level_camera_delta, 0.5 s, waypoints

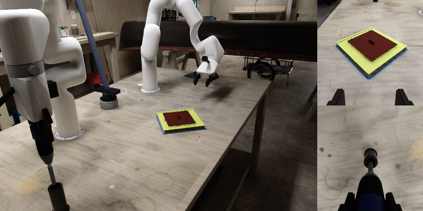R -303 295 550, 0 100 -1, -74 0 67, 36. L 217 427 1307, -47 44 -76, -85 0 52, 60. Camera 555, -2 39 92, 100 4 0

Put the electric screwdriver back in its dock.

R500549501500498499484 L500500500500500500500
